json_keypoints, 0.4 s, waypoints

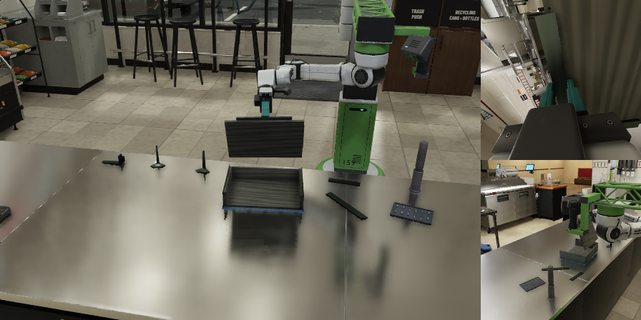R 694 -392 327, 90 12 -42, -42 -2 -91, 25. Base. Camera 2297 -166 965, -87 -18 -45, -20 98 -1
{"arm": {"points": [585.7, -405.8, 376.4, 703.4, -391.3, 347.2, 684.5, -392.3, 305.9]}, "base": [0.0, 0.0, 0.000]}

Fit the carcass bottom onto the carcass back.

{"arm": {"points": [586.2, -407.2, 358.5, 698.4, -393.2, 317.3, 690.1, -393.7, 299.2]}}
